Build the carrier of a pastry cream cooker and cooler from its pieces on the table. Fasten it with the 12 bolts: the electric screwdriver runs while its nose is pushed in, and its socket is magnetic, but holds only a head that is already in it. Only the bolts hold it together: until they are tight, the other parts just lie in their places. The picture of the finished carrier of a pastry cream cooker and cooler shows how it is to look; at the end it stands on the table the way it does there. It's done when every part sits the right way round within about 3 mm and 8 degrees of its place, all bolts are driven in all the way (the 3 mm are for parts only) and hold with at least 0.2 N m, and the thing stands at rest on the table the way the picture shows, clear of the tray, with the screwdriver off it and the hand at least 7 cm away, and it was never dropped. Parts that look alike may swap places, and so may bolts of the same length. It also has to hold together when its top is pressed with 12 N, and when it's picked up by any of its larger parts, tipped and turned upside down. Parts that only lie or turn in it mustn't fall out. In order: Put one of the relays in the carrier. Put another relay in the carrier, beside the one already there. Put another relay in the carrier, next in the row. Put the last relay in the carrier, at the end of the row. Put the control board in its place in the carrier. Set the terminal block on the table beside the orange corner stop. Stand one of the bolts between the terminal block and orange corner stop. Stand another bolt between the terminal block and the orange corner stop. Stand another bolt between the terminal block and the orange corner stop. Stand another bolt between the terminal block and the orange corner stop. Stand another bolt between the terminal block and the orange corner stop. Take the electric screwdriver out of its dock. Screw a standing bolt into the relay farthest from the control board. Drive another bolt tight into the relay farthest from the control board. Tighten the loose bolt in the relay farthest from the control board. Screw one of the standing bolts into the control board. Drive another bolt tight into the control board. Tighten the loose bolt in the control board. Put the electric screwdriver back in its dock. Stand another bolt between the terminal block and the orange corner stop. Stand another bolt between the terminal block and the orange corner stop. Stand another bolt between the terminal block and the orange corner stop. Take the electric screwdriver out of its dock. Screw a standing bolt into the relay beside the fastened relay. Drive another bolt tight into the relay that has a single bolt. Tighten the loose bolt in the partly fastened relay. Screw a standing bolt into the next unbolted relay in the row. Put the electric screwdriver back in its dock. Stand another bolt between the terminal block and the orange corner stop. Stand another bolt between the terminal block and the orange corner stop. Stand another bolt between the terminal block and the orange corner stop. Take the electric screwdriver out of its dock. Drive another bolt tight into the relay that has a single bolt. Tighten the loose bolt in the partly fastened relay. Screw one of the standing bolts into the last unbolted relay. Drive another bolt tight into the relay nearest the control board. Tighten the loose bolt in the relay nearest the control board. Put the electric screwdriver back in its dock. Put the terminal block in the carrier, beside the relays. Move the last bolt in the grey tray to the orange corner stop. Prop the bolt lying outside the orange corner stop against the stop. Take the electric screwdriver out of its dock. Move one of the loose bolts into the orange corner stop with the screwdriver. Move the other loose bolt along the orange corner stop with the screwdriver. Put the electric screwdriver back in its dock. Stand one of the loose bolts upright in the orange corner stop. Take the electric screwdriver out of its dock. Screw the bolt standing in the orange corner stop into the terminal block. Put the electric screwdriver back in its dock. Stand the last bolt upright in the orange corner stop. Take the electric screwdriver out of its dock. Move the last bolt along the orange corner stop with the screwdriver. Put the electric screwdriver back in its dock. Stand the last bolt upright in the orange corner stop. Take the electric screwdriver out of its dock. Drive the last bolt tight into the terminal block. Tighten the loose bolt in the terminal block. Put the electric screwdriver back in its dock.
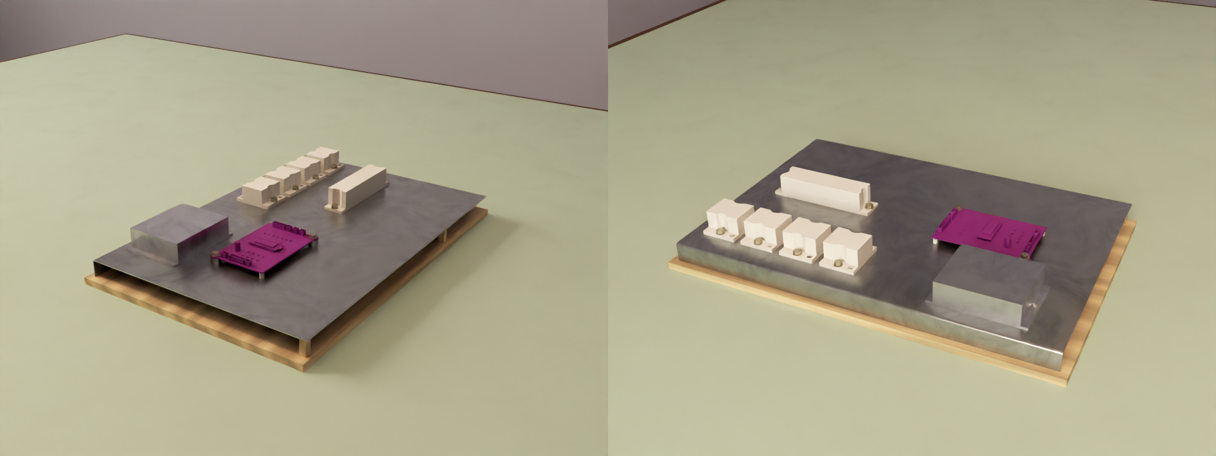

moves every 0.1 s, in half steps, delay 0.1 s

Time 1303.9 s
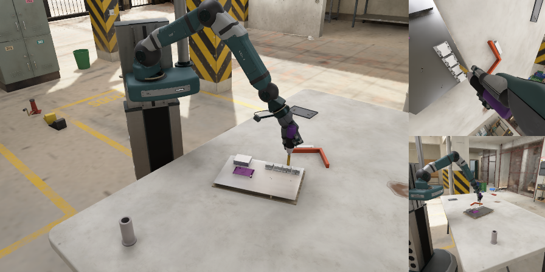C527 R584659531528554421554559560000t571593578i522548585m505540572e506544580

hold
hold
hold
hold
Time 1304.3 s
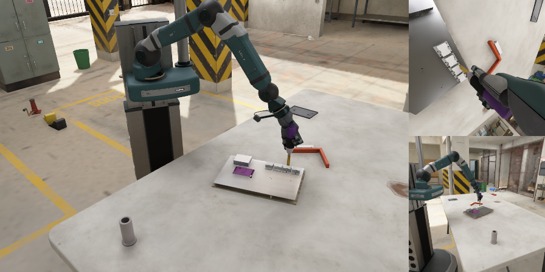C527 R584659531528554421554559560000t571593578i522548585m505540572e506544580

hold
hold
hold
hold
